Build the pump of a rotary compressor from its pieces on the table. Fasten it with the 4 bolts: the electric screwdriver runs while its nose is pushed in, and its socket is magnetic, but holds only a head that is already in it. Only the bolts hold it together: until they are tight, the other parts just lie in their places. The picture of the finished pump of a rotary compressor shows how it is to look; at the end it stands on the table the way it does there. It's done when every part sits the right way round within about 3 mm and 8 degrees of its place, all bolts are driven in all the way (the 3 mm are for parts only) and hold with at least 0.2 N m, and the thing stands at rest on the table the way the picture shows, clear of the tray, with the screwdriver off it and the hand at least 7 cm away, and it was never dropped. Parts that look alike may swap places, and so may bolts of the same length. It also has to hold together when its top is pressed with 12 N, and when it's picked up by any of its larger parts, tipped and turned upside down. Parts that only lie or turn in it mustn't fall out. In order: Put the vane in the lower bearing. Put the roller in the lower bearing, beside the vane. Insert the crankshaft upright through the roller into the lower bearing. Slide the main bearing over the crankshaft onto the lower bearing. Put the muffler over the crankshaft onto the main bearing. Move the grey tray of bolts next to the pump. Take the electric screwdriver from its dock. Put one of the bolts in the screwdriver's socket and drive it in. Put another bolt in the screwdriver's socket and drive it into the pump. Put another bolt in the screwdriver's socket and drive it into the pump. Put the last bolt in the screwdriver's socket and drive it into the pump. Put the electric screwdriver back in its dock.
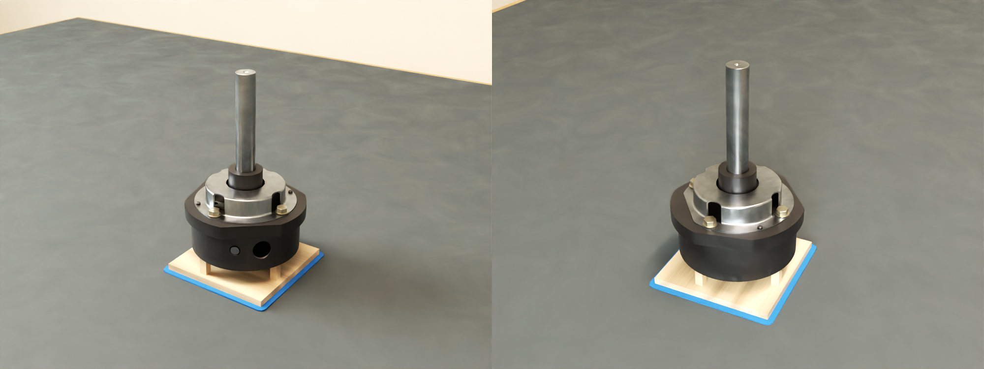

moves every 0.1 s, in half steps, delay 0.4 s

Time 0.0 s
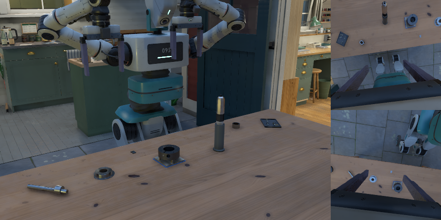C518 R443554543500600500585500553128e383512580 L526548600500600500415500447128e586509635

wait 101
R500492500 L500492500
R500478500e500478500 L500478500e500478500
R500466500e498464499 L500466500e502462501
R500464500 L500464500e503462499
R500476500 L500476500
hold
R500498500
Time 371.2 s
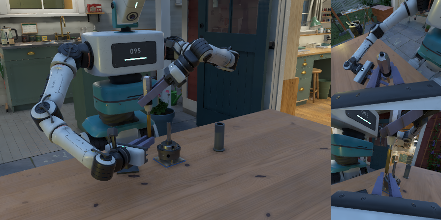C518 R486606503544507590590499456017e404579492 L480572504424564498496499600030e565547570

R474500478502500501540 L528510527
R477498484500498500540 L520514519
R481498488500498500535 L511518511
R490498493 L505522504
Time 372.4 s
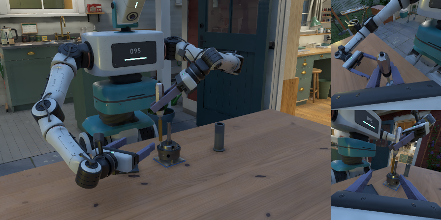C518 R478606495543506590590500457100e405577491 L489581512423564497496500600030e572553581

hold
hold
hold
hold
hold
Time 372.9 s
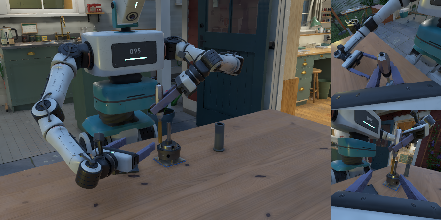C518 R478606495543506590590500457100e405577491 L489582512423564497496500600030e572553581

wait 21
L501500498
L503502499
L502504501
L502506501
L500508500
L500508500
L500508500
L500508500
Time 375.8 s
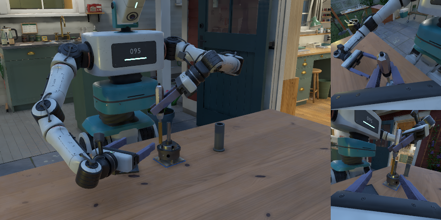C518 R478606495543506590590500457100e405577491 L489583512423564497496499600030e572554581

L499508502
L499506502
hold
hold
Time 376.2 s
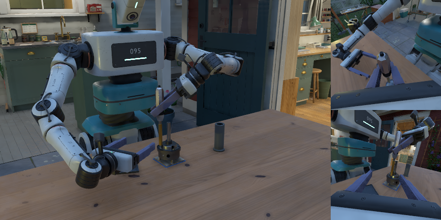C518 R478606495543506590590500457100e405577491 L489585512423564497496499600030e572555581

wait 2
L500502500
L500506500
L500508500
L500510500
L500510500
L500510500
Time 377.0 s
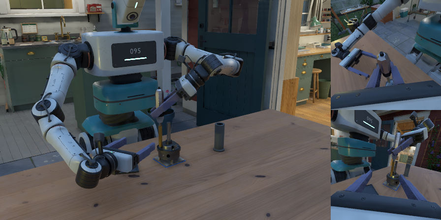C518 R478606495543506590590500457100e405577491 L489586512423564497496500600030e572555581

L500512500
hold
L498510499
hold
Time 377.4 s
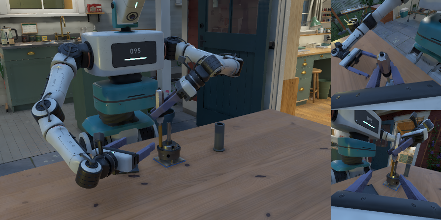C518 R478606495543506590590500457100e405577491 L489587512423564497496500600030e572555581

L500510500
L500512500
hold
hold
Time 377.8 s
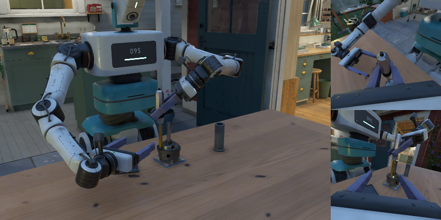C518 R478606495543506590590500457100e405577491 L489587512423564497496499600030e572555581

hold
L497512501
hold
hold
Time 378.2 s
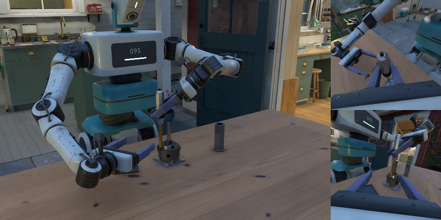C518 R478606495543506590590500457100e405577491 L489588512423564497496499600030e572556581

hold
L498512499
hold
hold
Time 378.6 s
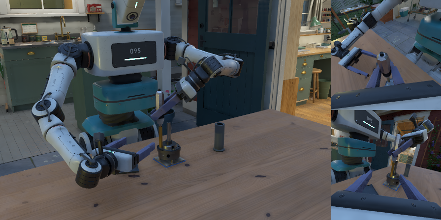C518 R478606495543506590590500457100e405577491 L489588512423564497496500600030e572556581

hold
hold
L497512501
hold
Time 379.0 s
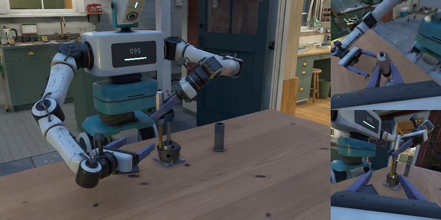C518 R478606495543506590590500457100e405577491 L489588512423564497496499600030e572556581

hold
hold
L498510499
hold
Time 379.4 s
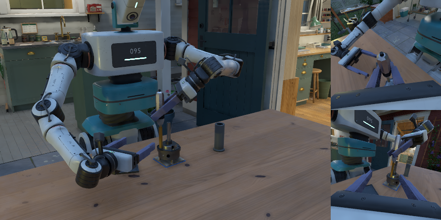C518 R478606495543506590590500457100e405577491 L489588512424564497496500600030e572556581

L498510499
hold
hold
L497510501
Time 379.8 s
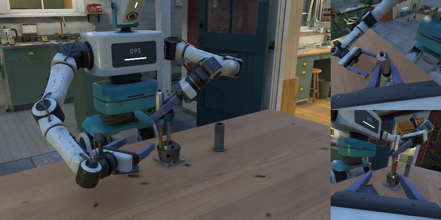C518 R478606495543506590590500457100e405577491 L489589512423564497496499600030e572556581

L497512501
hold
hold
hold
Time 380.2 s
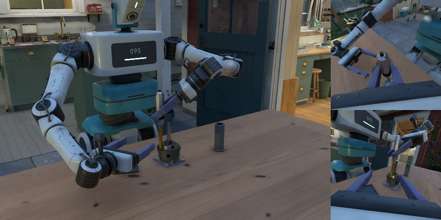C518 R478606495543506590590500457100e405577491 L489589512424564497496499600030e572556581

hold
hold
L498510499
hold
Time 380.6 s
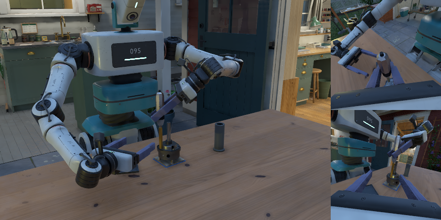C518 R478606495543506590590500457100e405577491 L489589512424565497496499600030e572556582

hold
Le502496501
hold
L498512499
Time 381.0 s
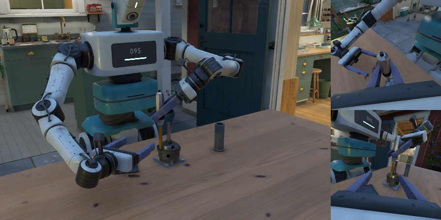C518 R478606495543506590590500457100e405577491 L489589512424564497496500600030e572556582

hold
hold
hold
hold
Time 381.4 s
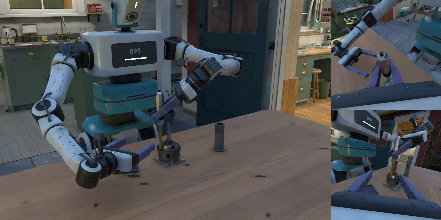C518 R478606495543506590590500457100e405577491 L489589512423564497496499600030e573555582

hold
hold
hold
hold
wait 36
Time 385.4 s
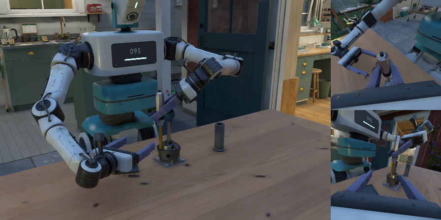C518 R478606495543506590590500457100e405577491 L489589512423564497496499600030e573555582

hold
hold
hold
hold
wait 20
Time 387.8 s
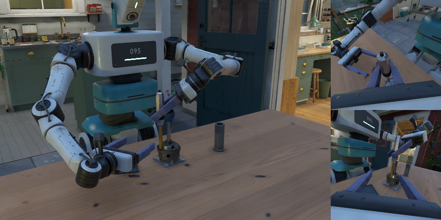C518 R478606495543506590590500457100e405577491 L489589512423564497496499600030e573555582

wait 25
R499500497497500501500 L498510499
R496500494490500504500 L498506499
R489502489481500509500 L498500499
R485504485472500514500 L496492498
R483504480464500519500 L496484498
R479504474453500523500 L496476498
R477504468448502526500 L499464497
R474502465448502526500 L507470494
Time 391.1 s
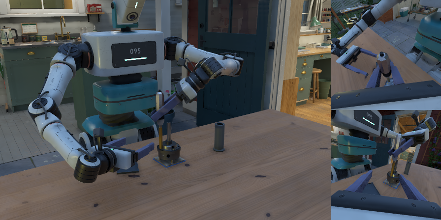C518 R476606494543518589590500457100e400573489 L489588512423564498496499600030e573554581

R474502465450500526500 L519472491
R471502466450500526500 L533470490
R470500463448500526500 L549468493
R467498460448500526500 L562470498
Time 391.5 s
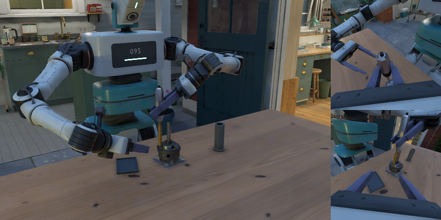C518 R472607488538550578590500456100e392565487 L489584512423564497496499600030e573553581

R467498460448502526500e483458499 L573474512
R468498463450502525500 L583476529
R475496467456500522500 L583476546
R480496470462500518500 L579478555
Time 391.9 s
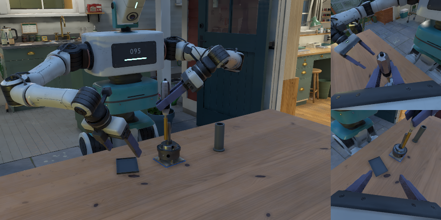C518 R466607481525582551590501455100e386554485 L496578510423564497496500600030e573549581

R486496477470500513500 L576476556
R488498486481500509500 L573476557
R494498493491500505500 L572480557
L574486555
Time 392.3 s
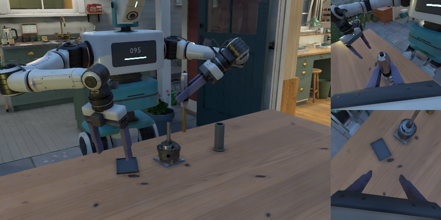C518 R459606472507599513589500454100e383546485 L515572517423564497496500600030e580546593

L573492548
L567498537
L555506528
L543514522
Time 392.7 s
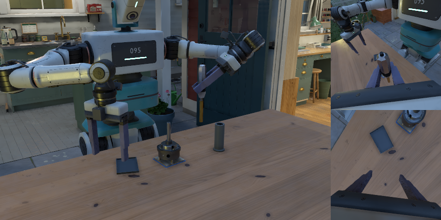C518 R457605469501600500589499454100e384545485 L529567528423564497496500600030e583545603

L527518514
L513518505
L502514501
L499510497
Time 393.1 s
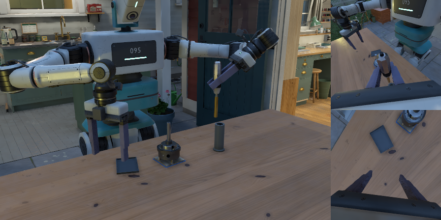C518 R457605469501600500589499454100e384545485 L544567537423564497496500600030e585544611

hold
hold
hold
hold
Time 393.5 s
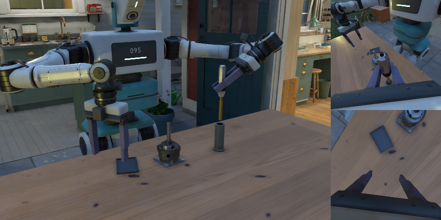C518 R457605469501600501589499454100e384545485 L548571539423564497496500600030e585546612

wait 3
L499500502
L497504501
L497510501
L500518500
L500526500
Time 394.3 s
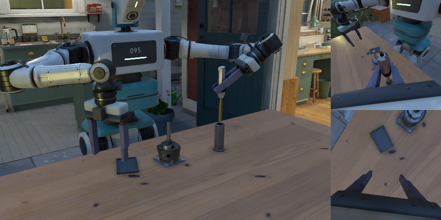C518 R457605469501600501589499454100e384545485 L548571538423564497496500600030e585546612

L500536500
L500544500
L500546500
L499550497
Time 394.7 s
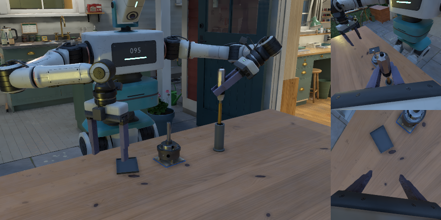C518 R457605469501600501589499454100e384545485 L547575539423564497496500600030e585547613

L499552497
L501548498
L502538501
L502526501
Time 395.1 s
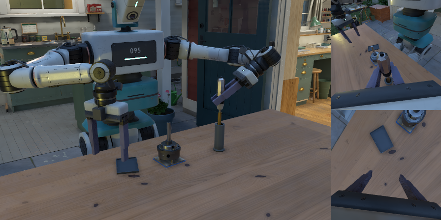C518 R457605469501600501589499454100e384545485 L547584538423564497496500600030e585550614

L502516501
L501508503
hold
hold
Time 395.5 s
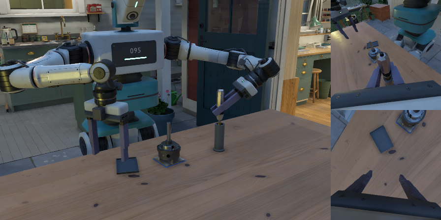C518 R457605469501600501589499454100e384545485 L547595538423564497496500600030e584554614

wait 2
L500500500
L498504499
L498508499
L500508500
L502510501
